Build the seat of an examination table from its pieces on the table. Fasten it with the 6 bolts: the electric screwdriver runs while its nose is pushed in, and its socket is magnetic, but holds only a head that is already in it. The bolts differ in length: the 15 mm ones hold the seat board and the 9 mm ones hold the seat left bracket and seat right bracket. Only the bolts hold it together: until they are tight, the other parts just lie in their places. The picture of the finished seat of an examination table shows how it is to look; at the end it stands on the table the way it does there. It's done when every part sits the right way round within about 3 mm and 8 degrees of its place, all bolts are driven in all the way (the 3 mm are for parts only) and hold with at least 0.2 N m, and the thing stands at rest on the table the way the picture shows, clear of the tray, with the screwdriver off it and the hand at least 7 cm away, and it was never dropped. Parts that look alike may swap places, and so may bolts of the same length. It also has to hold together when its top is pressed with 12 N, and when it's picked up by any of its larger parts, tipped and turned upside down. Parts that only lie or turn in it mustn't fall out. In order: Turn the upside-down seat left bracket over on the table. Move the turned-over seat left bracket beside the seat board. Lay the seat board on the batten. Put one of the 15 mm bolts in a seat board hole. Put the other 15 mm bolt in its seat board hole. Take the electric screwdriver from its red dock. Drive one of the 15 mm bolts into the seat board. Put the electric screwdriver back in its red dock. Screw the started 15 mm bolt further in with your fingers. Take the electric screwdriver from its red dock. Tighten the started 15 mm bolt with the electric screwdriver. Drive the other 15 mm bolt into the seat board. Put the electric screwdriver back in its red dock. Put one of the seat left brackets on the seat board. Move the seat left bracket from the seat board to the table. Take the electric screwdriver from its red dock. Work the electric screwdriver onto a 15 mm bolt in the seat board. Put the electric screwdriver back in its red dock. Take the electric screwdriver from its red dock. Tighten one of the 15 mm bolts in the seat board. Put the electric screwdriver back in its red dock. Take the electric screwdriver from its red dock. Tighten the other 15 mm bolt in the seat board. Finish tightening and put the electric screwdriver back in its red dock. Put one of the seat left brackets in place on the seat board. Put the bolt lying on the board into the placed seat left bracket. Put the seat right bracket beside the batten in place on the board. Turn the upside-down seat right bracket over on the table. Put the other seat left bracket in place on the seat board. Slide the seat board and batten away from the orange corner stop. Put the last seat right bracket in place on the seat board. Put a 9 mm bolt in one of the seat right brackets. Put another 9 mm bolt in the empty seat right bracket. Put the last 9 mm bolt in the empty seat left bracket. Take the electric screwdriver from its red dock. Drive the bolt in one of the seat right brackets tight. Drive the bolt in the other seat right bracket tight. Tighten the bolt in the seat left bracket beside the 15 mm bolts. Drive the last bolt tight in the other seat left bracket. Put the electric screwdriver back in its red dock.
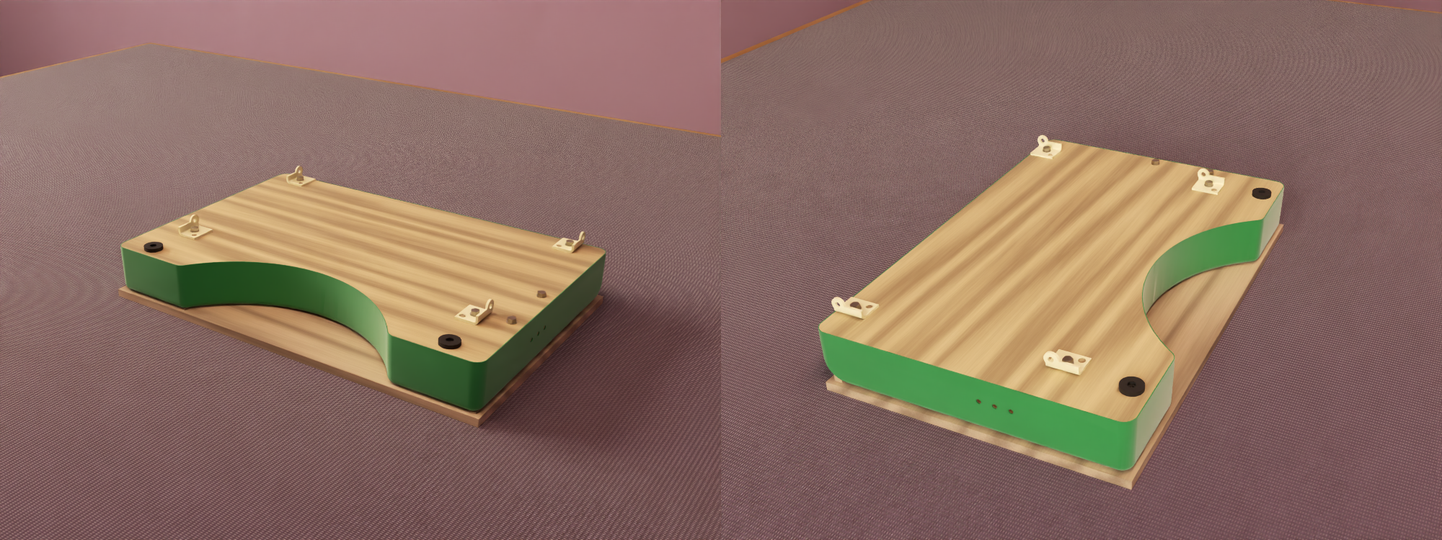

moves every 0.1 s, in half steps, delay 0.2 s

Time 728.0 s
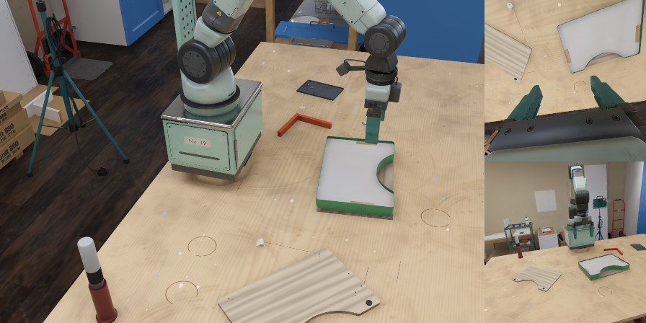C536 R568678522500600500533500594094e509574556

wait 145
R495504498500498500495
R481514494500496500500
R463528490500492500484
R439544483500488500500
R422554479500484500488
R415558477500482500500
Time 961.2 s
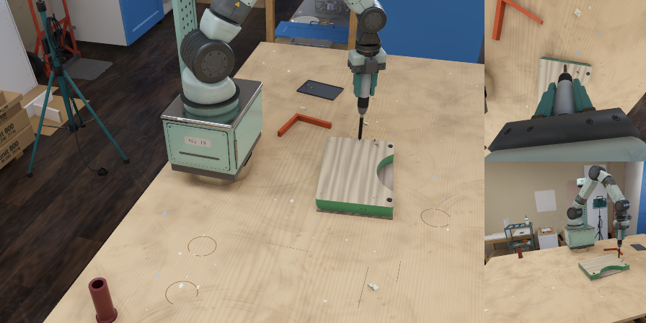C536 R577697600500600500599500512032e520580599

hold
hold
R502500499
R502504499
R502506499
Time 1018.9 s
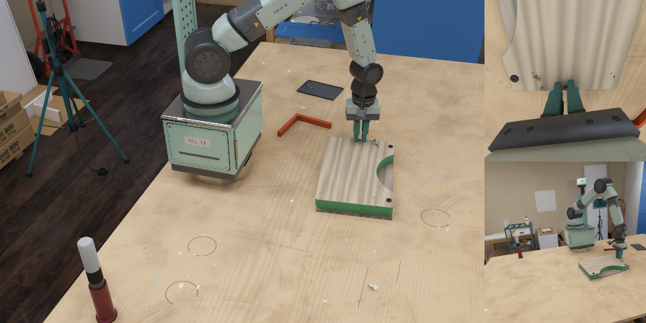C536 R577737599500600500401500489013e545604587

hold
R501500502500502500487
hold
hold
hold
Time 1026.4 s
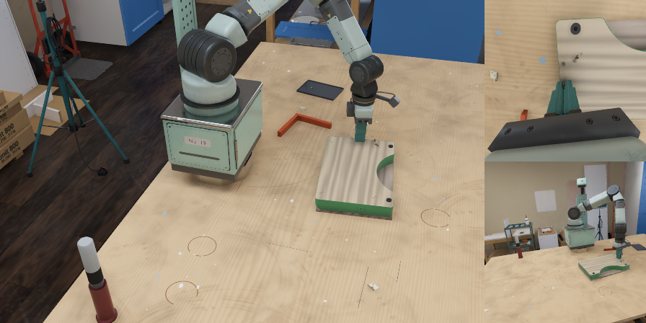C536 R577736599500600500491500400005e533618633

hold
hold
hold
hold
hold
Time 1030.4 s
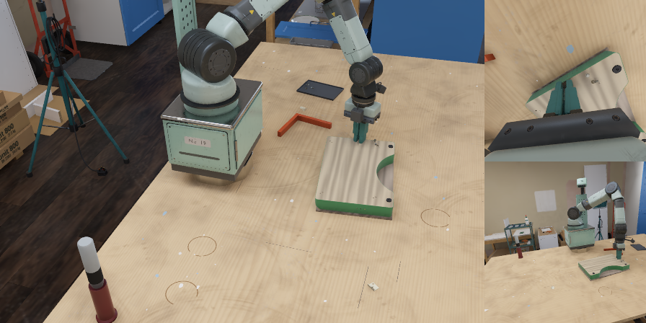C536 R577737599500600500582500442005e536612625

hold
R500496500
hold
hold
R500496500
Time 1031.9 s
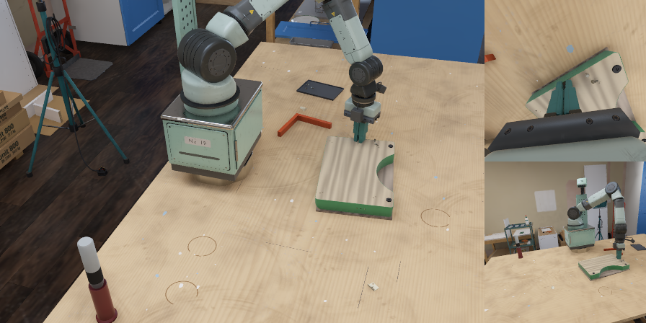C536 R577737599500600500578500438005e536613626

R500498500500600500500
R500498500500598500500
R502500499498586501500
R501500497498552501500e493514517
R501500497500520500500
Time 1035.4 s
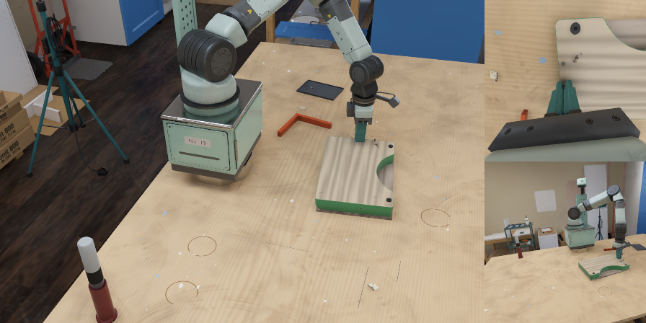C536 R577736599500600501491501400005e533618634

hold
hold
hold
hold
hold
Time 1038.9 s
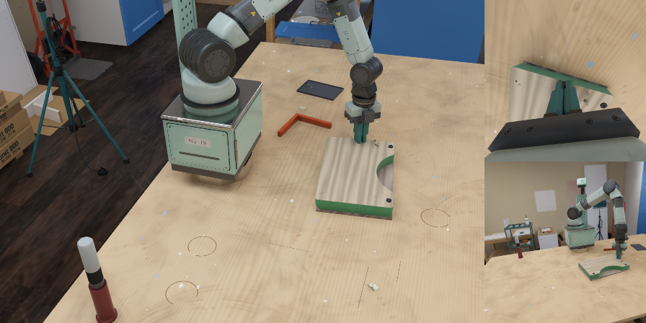C536 R577737599500600500596500527006e539609617

R498502501500522500500
R498502501500562500500
R498504501500592500500
R500504500500602500500
R501504502500600500500e489524540
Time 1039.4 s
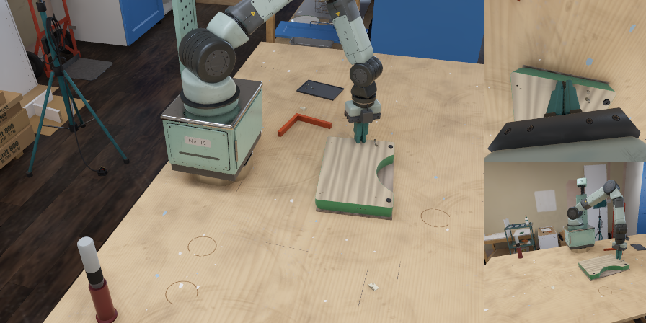C536 R577737599500600500600500499006e538610621

R501502502500602500500
R501502502500582500500
R500504500500544500500
hold
hold
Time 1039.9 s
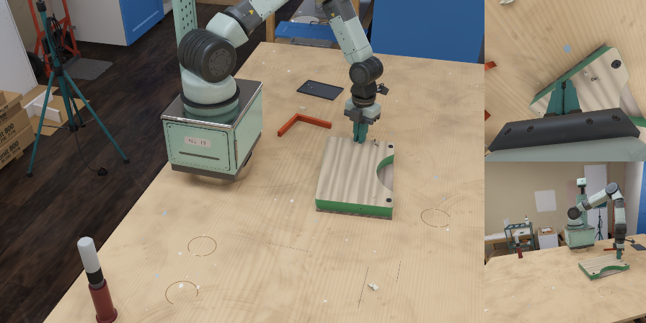C536 R577737599500600500569500428006e536614628

hold
R500502500
hold
hold
hold
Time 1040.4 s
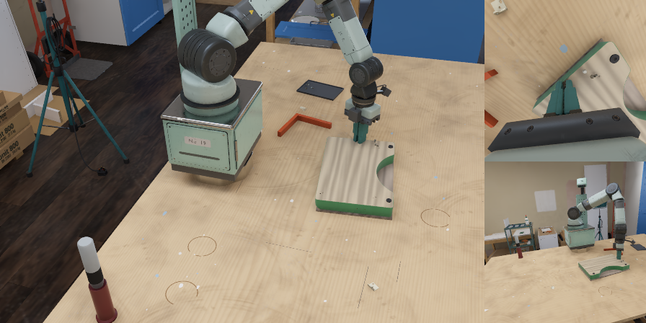C536 R577737599500600500568500427006e536614628

hold
hold
hold
hold
hold
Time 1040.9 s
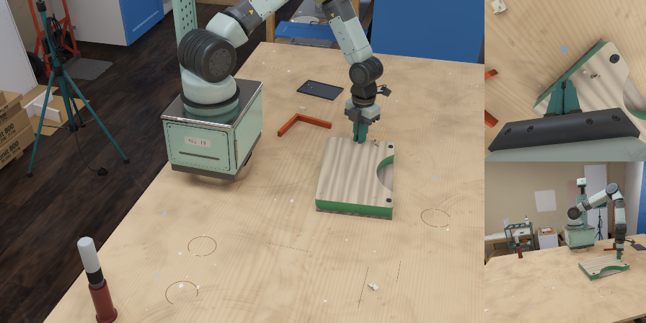C536 R577737599500600500568500427006e536614628

hold
hold
hold
hold
hold
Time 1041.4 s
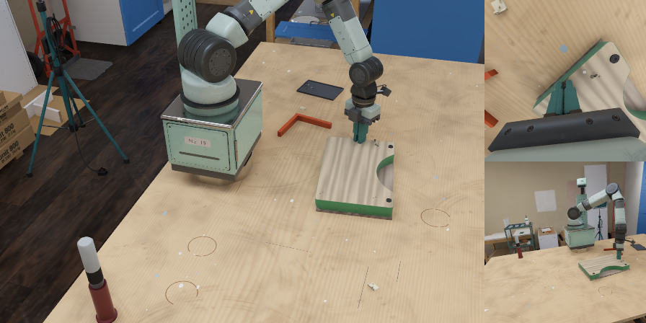C536 R577737599500600500568500427006e536614628

hold
hold
hold
hold
hold
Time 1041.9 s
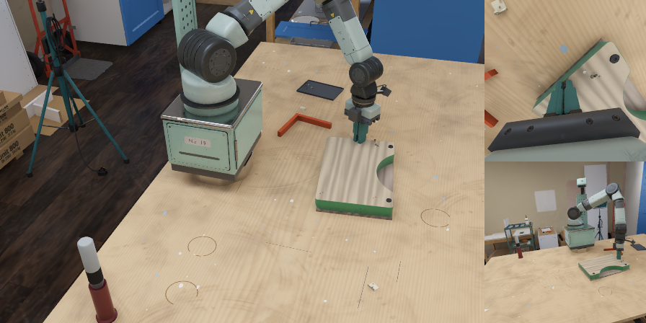C536 R577737599500600500568500427006e536614628

hold
hold
hold
hold
hold
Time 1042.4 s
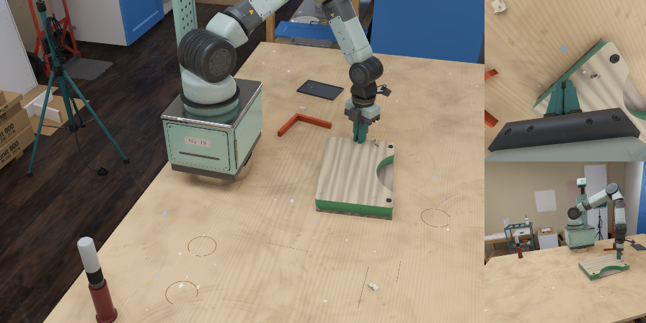C536 R577737599500600500568500427006e536614628

hold
hold
hold
hold
hold
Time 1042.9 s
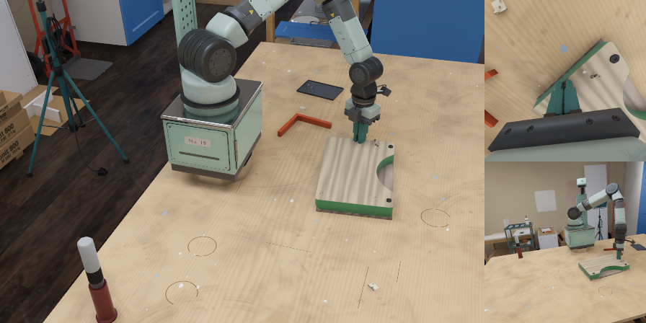C536 R577737599500600500568500427006e536614628

hold
hold
hold
hold
hold
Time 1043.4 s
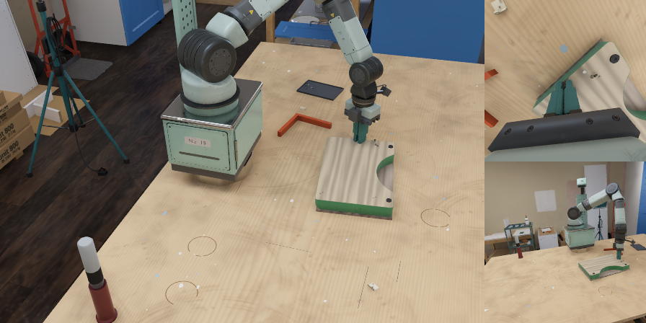C536 R577737599500600500568500427006e536614628

hold
R502502499500500500514
R502502499500500500507
hold
hold
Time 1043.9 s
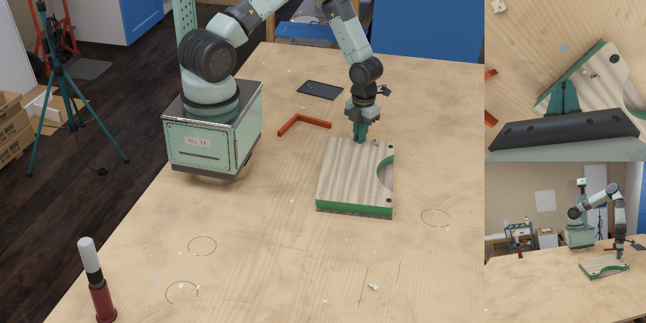C536 R577737599500600500568500427006e536614628

hold
R500500500
R500498500500500500487
hold
hold
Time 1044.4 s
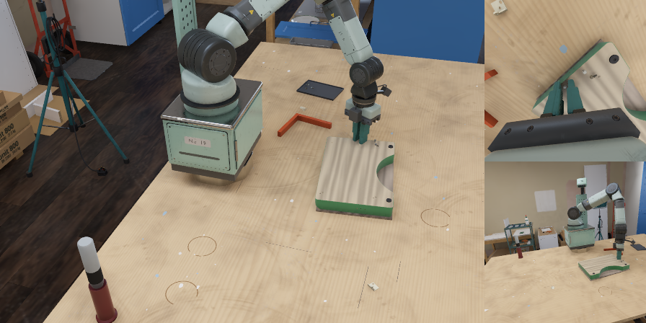C536 R577737599500600500568500427007e536614628

hold
hold
R499496498
hold
R499494498
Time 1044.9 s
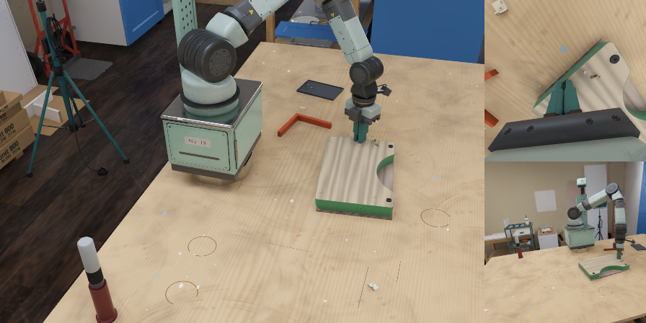C536 R577737599500600500568500427006e536614628

hold
hold
hold
hold
hold
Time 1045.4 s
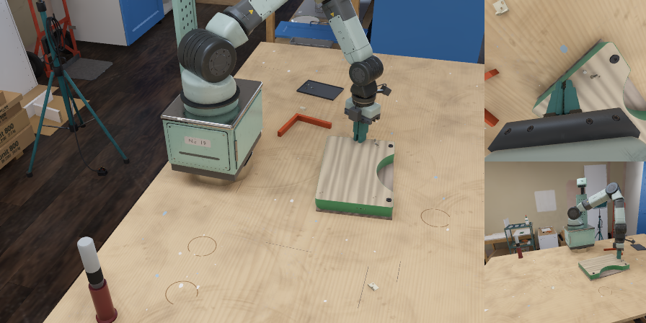C536 R577737599500600500568500427006e536613627

hold
hold
hold
hold
hold
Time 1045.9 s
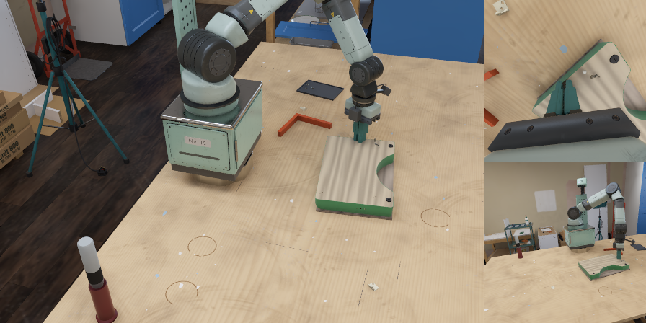C536 R577737599500600500568500427006e536613627

hold
R499498498498502501500
R499498498498526501500
R501498497500554500500
R502496499500570500500
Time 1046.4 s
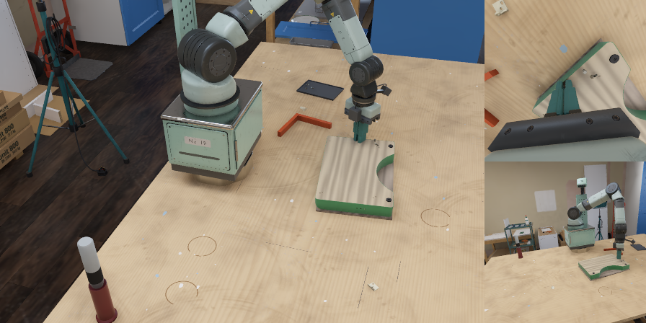C536 R577737599500600500563500422005e535614628

R502496499497572499500e490516525
R500498500498548501500
R500498500500520500500
hold
hold
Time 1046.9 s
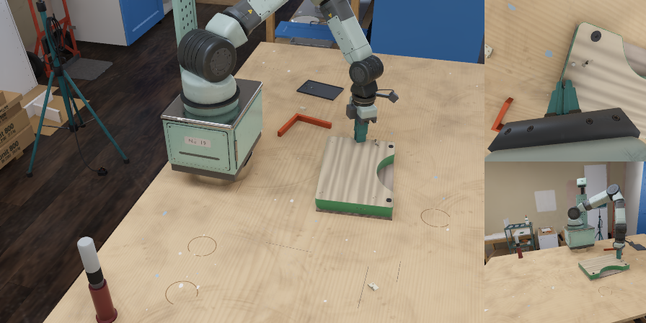C536 R577737599500600500523500403005e534617632

hold
hold
hold
hold
hold
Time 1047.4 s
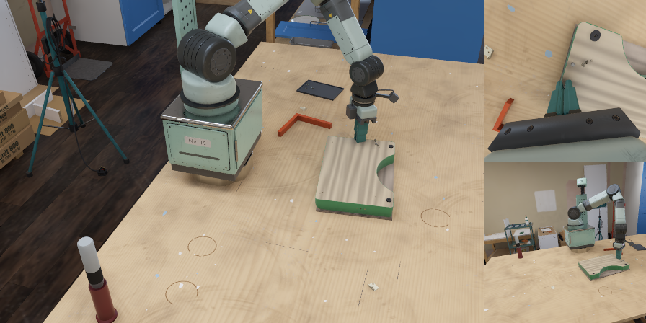C536 R577737599500600500523500403005e534617632

hold
hold
hold
hold
hold
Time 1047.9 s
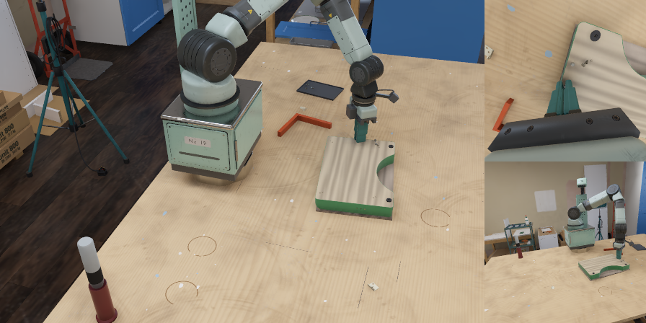C536 R577737599500600500523500403005e534616632

hold
hold
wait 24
R500498500500502500514
R500498500500502500508
hold
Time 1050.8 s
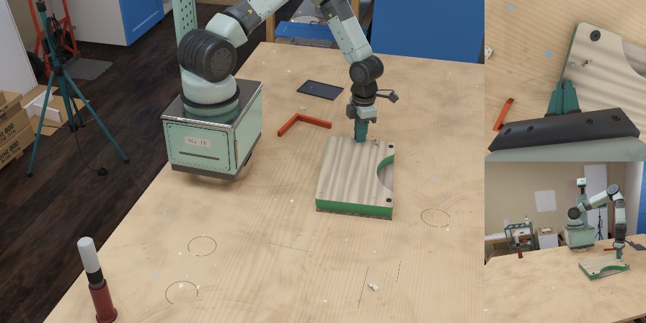C536 R577737599500600500523500403005e534616632

hold
hold
R500504500
R500506500
R500506500
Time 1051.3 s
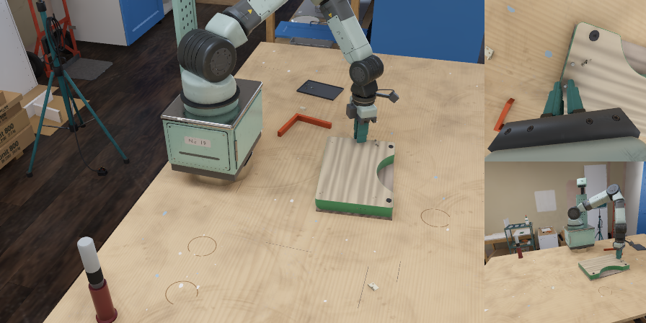C536 R577736599500600500522500402013e534616632

R500504500
R500504500
R500504500500500500487
hold
hold
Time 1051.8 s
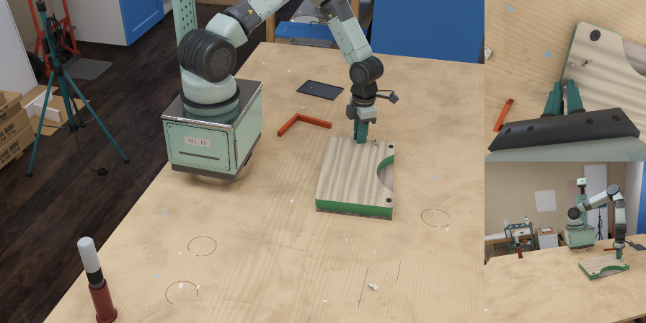C536 R577737599500600500522500402013e534617632

hold
hold
hold
R500502500500502500500
R500502500500528500500
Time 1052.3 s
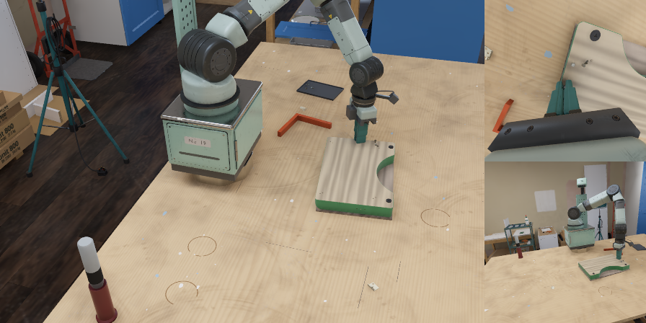C536 R577737599500600500522500402005e534617632

R500502500500560500500
R500502500500554500500
R499502498498526501500
hold
hold
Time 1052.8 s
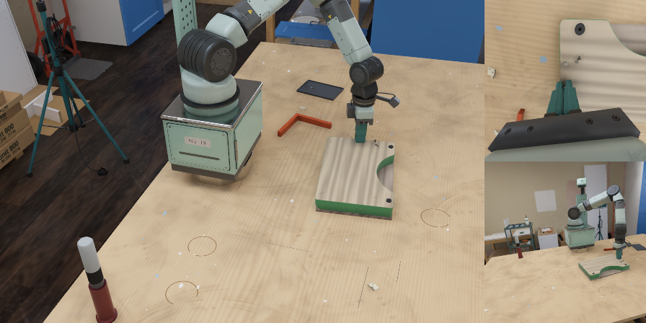C536 R577737599500600500492500400005e534618633

R499504498500500500500
hold
R499506498
hold
hold
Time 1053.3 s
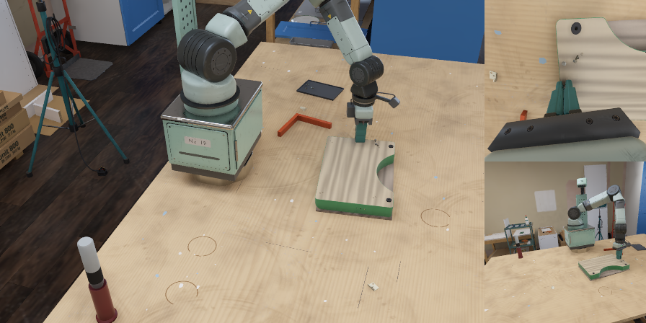C536 R577737599500600500491500400005e534618633

hold
hold
hold
hold
hold
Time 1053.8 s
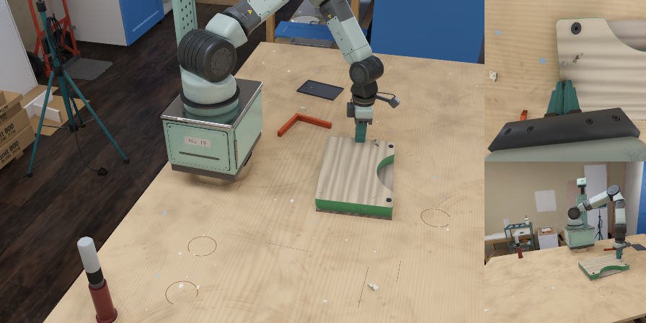C536 R577737599500600500491500400005e534618633

hold
hold
hold
hold
hold
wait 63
